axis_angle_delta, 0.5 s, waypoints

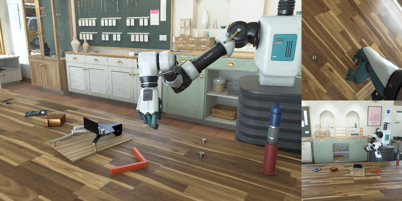R 442 -437 135, -41 11 -91, 91 6 -40, 15, tips 17 26 107, 17 68 108, 7 43 74, -10 40 66, -21 39 59. Base. Camera 1310 -187 474, -92 -29 -27, -30 95 0

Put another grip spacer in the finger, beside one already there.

position: -1.3 5.8 0.3; rotation: 0.13 -0.19 0.97 34.4; thumb: 0.0 0.0 0.0; index: 0.0 0.0 0.0; middle: 0.0 0.1 0.0; ring: 0.0 0.0 -0.1; little: 0.0 0.0 -0.1
base: 0.0 0.0 0.0
